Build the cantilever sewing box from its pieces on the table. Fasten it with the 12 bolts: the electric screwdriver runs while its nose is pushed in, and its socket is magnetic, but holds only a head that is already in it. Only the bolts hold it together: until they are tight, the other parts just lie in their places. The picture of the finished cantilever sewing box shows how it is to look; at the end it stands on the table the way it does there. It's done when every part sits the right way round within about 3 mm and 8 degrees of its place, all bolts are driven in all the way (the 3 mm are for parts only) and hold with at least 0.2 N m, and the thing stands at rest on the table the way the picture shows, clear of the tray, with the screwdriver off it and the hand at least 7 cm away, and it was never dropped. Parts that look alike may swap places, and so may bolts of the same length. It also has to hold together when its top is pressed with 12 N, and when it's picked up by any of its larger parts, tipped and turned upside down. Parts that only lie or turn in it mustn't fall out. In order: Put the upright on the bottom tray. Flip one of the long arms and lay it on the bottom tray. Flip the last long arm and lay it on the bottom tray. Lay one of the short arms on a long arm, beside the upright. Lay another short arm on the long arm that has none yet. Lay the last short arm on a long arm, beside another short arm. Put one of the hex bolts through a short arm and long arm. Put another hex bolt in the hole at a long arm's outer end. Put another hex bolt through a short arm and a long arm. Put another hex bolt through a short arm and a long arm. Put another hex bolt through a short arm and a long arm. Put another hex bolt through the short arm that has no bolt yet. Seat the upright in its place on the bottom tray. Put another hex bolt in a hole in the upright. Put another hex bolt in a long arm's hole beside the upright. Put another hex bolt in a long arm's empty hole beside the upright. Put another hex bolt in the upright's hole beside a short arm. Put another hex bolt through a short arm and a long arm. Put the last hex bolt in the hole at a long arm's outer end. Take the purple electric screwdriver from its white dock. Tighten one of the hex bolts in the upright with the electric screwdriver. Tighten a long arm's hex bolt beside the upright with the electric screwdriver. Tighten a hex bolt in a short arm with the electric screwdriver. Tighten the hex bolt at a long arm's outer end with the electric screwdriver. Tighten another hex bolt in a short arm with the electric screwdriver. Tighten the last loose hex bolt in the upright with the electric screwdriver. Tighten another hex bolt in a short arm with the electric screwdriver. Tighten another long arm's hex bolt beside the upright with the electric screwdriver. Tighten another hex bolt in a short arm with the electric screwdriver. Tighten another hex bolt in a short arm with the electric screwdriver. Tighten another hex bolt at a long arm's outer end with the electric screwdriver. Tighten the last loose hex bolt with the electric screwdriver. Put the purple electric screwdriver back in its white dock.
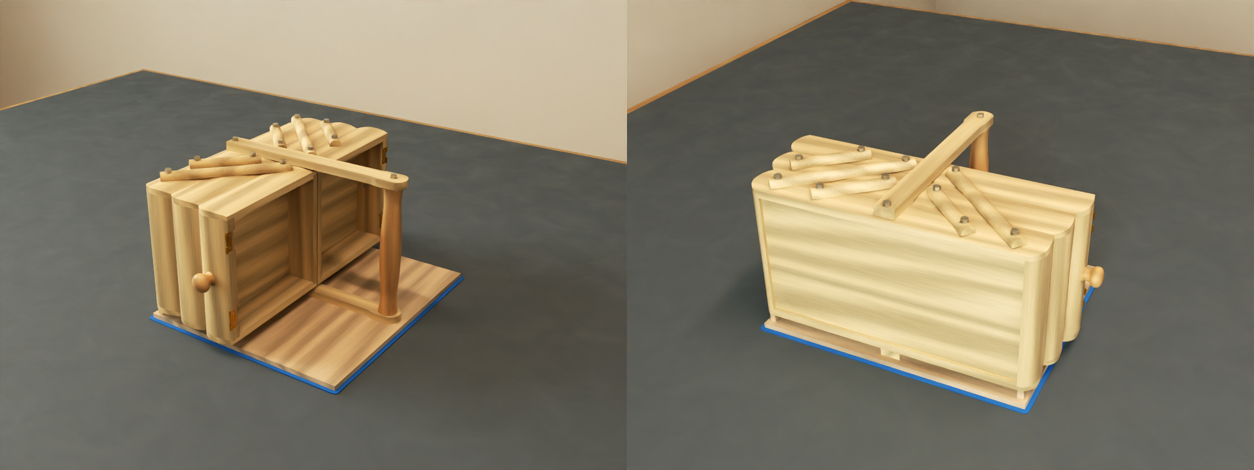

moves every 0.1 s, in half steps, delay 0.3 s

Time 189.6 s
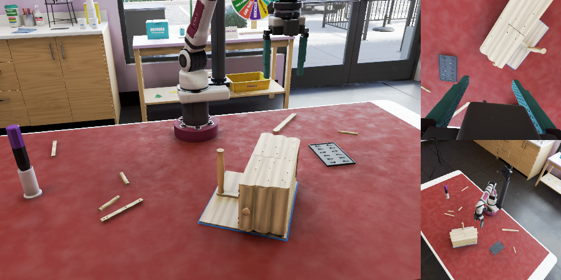C527 R546565468500600499401500483080

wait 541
R502496504500500498500
R505488514500500496500
R511494532504500492500
R521516557509502488500
R527540577517506485500
R530552585519508483500
R532558587521512483460
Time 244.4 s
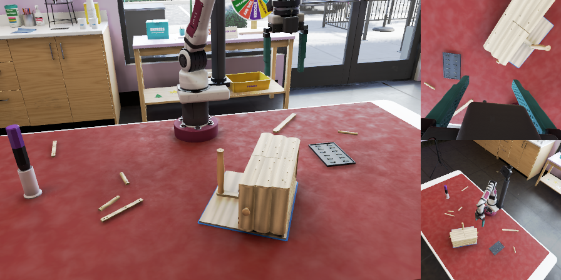C527 R548564473504600500401504483080

R532560589523516483460
R530558591525518485460
R526556589523520487460
R524558589524522491468
R522560591524524493500
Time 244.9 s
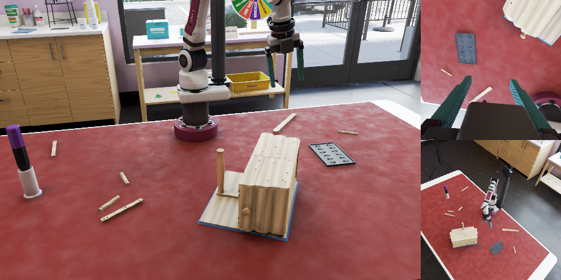C527 R555578495519597516402520496064

R520558591524524495500
R518556591522522499500
R520556591520522503500
R520558593518522505500
R520560595514520505500
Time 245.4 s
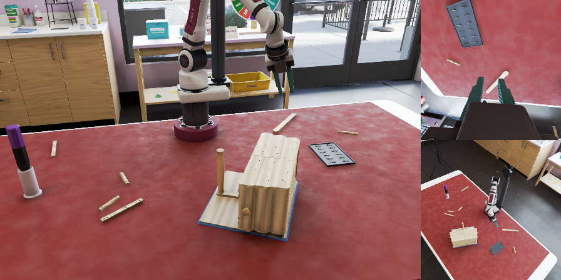C527 R561593518530591530405525520025

R520562597512518507500
R520566595509516512500
R518568589507514514500
R513572579503514514500
R509578570499516516500
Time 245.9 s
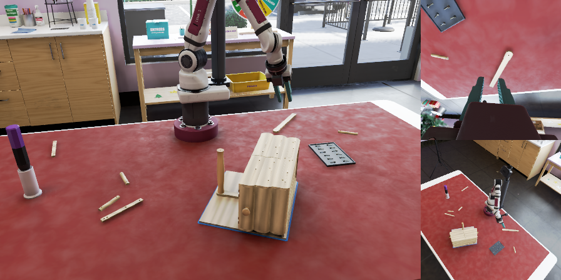C527 R566609542530588536409515539025

R506578554497516516500
R505572534495518514500
R503556516495514512500
R502538506496508506500
R502522502500504502500
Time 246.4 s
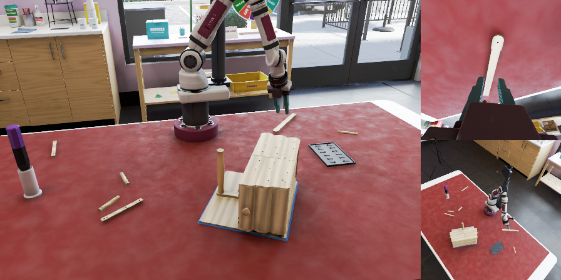C527 R569629560521593531414502551025

R502514498
R502510498
R500510498
R500508500
hold
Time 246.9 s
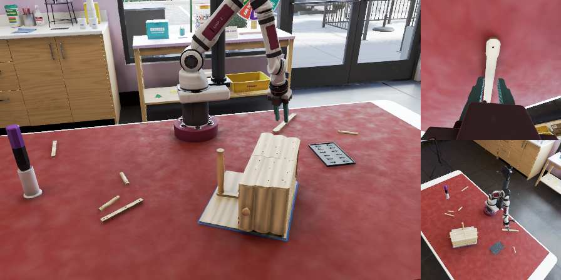C527 R570637561519594529417499556025

hold
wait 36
R502506500
R502512500
R502512498
R502510498
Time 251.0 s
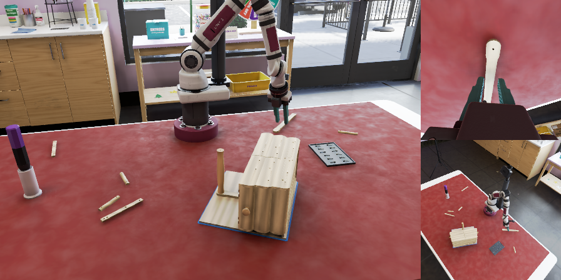C527 R570639561519594529417500556025

R502508500500502500500
R502506500500502500475
R500504500
hold
hold
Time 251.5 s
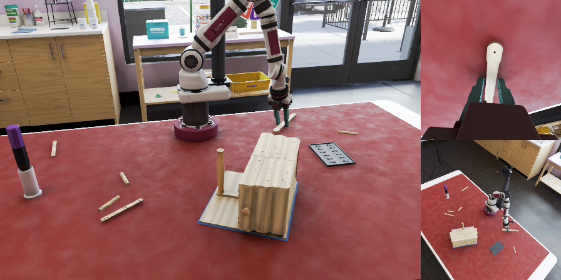C527 R570641561519594528418499557025

hold
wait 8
R500492500
R500478500500500498500
R500460494502504496500
R497440482504510492500
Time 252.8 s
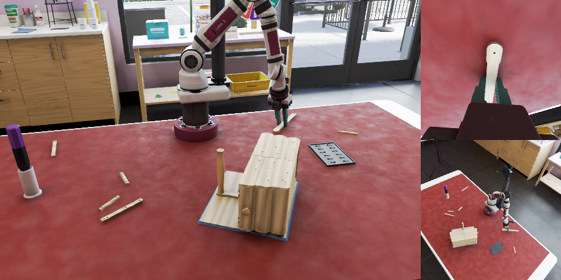C527 R570642561519594528418500557017

R492432460506516492500
R491432434506526492500
R488442416506532494500
R484454409506536498500
R480464405504538500500
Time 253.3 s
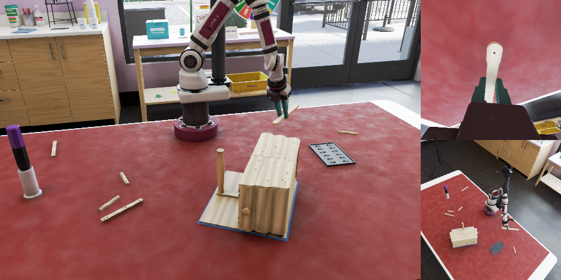C527 R569630557526592529422502562017

R476470401504538500500
R473472397502538500500
R474472399502538500500
R472470399500536500500
R468468399500534500500
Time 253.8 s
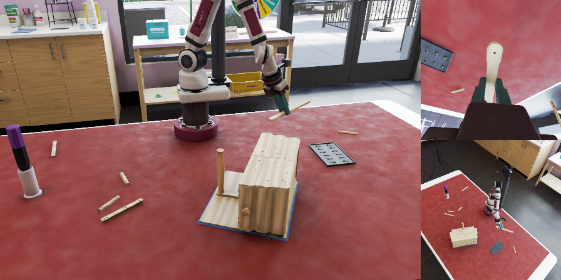C527 R565617533538589525445500583016

R466468399498534500500
R462472400498532500500
R458472400496530500500
R456472402496528502500
R456472402496528502500
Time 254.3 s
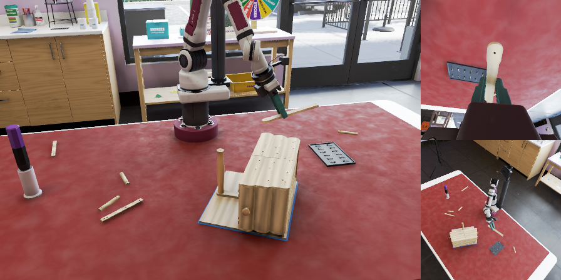C527 R557609507545588514473499596016

R456470402496526502500
R452470404496526504500
R446470408494524504500
R442472410494524504500
R442472410494522506500
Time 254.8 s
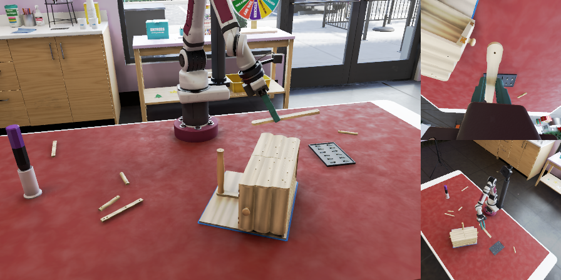C527 R545601481547588501497500600016

R442472412494522508500
R442472412494522508500
R440486415498522508500
R436504417502522510500
R447526434504518510500
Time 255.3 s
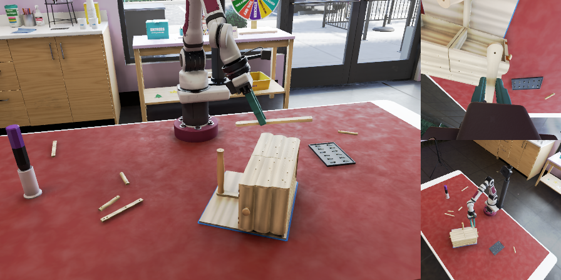C527 R531593459543590489517504598016

R466544457508512510500
R485548479510506508500
R494540490
R498528496502500502500
R500518500
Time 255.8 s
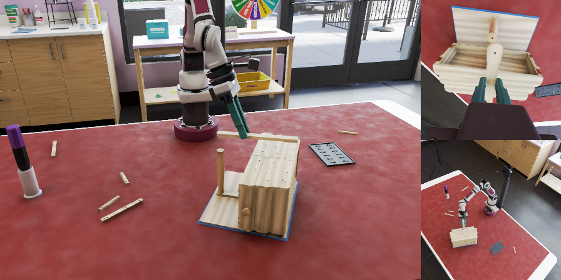C527 R518596441534593487532502595016

R500510500
R500508498
R500506498
hold
hold
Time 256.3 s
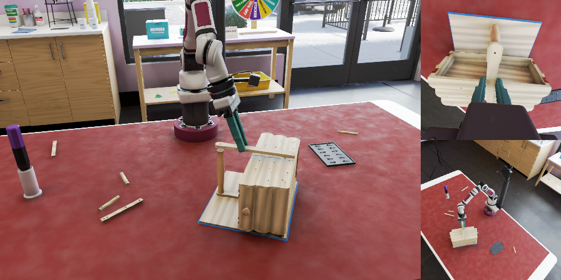C527 R517603440531594489533500595016

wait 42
R500500502
R500502504
R500504504502500498500
R500506502
hold
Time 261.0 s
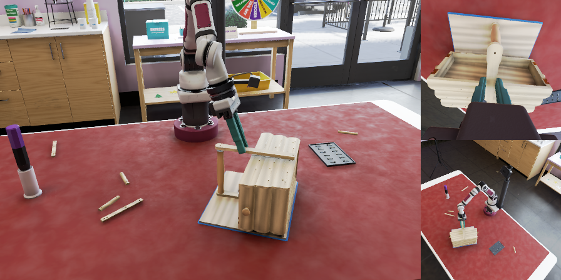C527 R517604440532594489533500595016

R500504500
R500504500
R500506500
hold
hold
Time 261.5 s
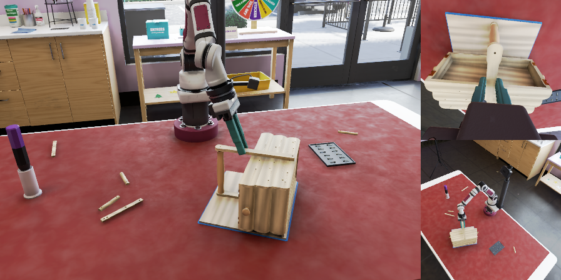C527 R517605440532594490533499595016

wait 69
R500502500500500500515
R500502500500500500507
hold
R500500500
hold
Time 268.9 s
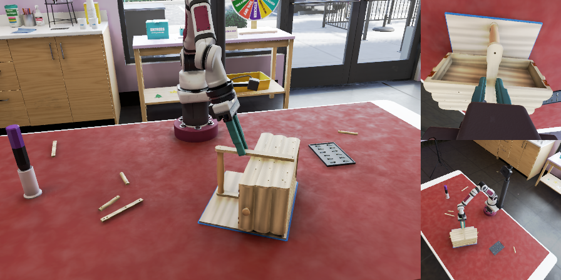C527 R517606440532594490532499595017

hold
R500496500
R500480502498500500500
R496462504496498502500
R476448509494500506500
R453442516492502508495
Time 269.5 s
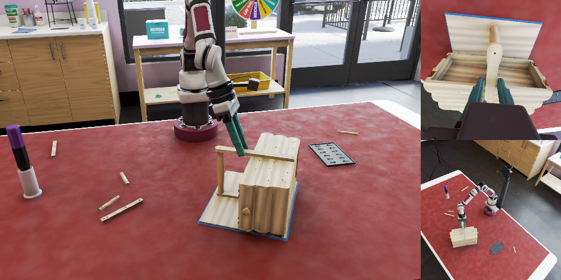C527 R517605440532594490533499595023

R429456529497506512500
R412478540505510514500
R404502546511514514500
R400514548515514515500
R400520548517516515500
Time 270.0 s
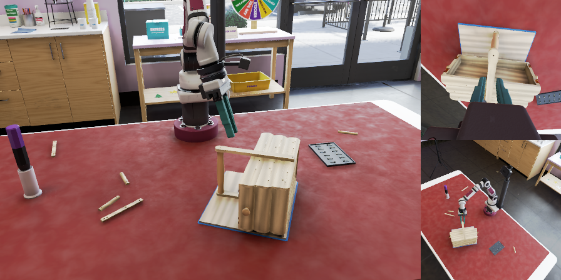C527 R508593444527595485534505594018

R400520546519516515500
R398522547519518515500
R396522545517518515500
R398522547517520513500
R400520546519520513500
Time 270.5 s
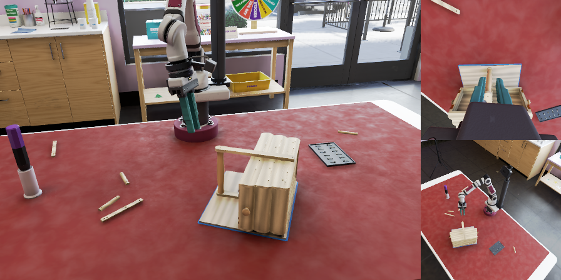C527 R483596455515599493546500589018

R400520546519520513500
R400520546519520513500
R400522548519520513500
R400522546517520513500
R400522546517520511500
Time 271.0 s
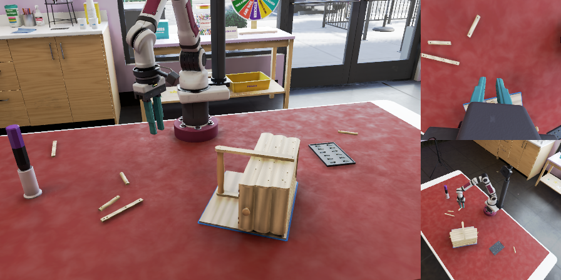C527 R457601466505600506561493579018

R398522547517520511500
R398520547517520513500
R398518547515518513500
R398520547515518513500
R398522547515516513500
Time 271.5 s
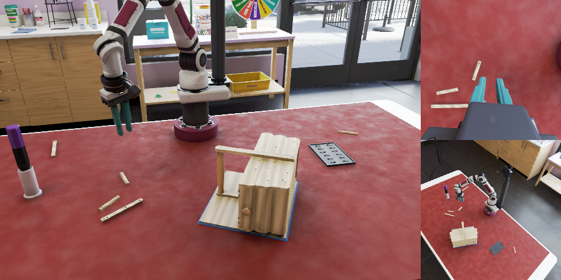C527 R431607478499598520575488565018

R398522549513516513500
R398522551513516513500
R400522550513516515500
R400520550511514516500
R400520548511514516500
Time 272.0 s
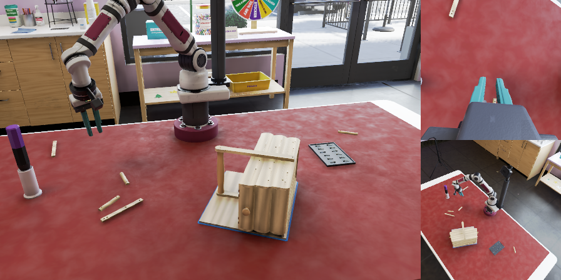C527 R405612490494595532585488551018

R400520546511514518500
R400528546511512518500
R404538546513510517500
R418554540513508515500
R433564531513506511500
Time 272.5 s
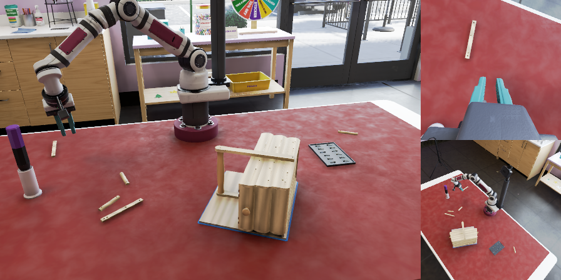C527 R379618502488590542593494537018

R455566520512500507500
R474560509512498505500
R488544501
R496530498502498502500
R498518498
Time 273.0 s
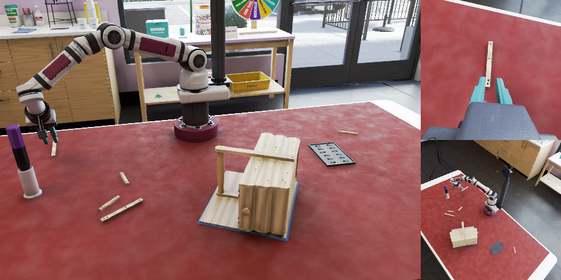C527 R360631511484583553595499531018

R500512500
hold
R500502500
hold
hold
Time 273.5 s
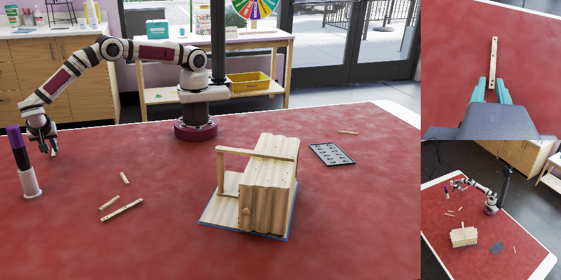C527 R358638511482581555595500531018

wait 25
R500502500
R502508500
R502512500
R504512502
R502510502
R502508500
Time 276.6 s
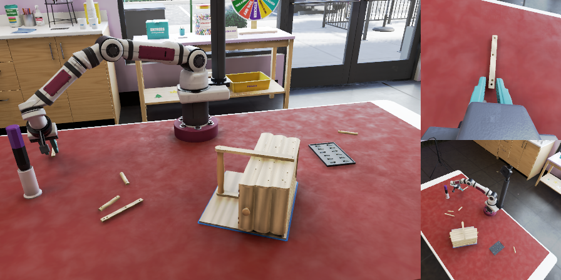C527 R359640511482581555595500532018

R500506500500500500497
hold
hold
R500500500500500500497
hold
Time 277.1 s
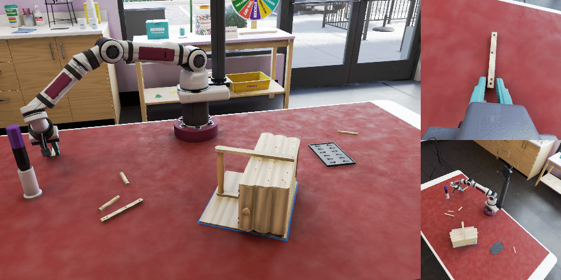C527 R359642511482581555595500532016

R500500500500500500497
hold
hold
hold
hold
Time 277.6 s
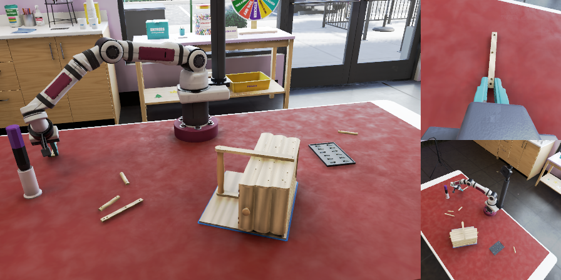C527 R359642511482581555595500532011

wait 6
R502486500502494496500
R502468500506486492500
R512452495509474484500
R524442489515462475500
R535442482519454469500
R545450478522452465500
R553462476524450463500
R555472474524452461500
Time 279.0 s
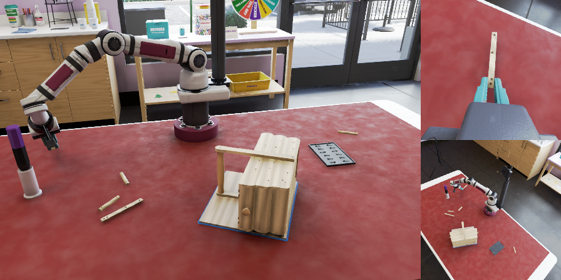C527 R362633510480580557587488548011

R557478471524452461500
R559480471524452461500
R557484471526452461500
R557488469526454461500
R557488469526454463500
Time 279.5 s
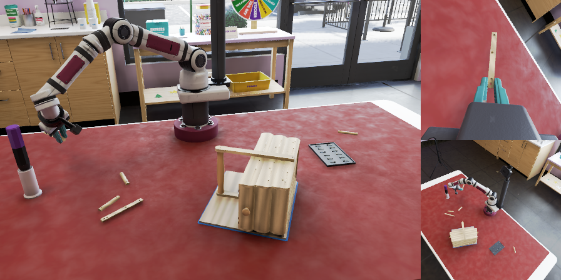C527 R376624504478574563549453573011

R557486471526454463500
R557486473528454461500
R557488471528454461500
R557488471528454463500
R559488471530454465500
